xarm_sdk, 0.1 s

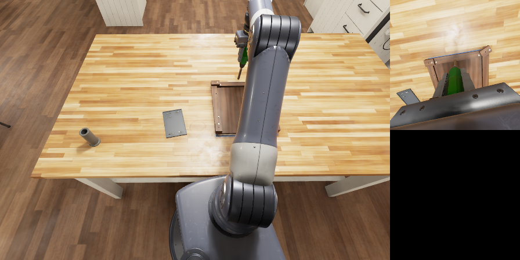R 645 -232 943, 0 1 -100, -7 -100 -1, 30. Base. Camera 8 138 1481, 50 -11 -86, -22 -98 0
arm.set_servo_cartesian([644.6, -231.5, 942.5, -179.6, 0.3, -4.0])
arm.set_gripper_position(229)
base.move(0.0, 0.0, 0.0)

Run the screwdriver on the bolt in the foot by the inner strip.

arm.set_servo_cartesian([635.1, -278.6, 945.7, -179.8, 0.3, -4.0])
arm.set_gripper_position(0)
base.move(0.0, 0.1, 0.0)
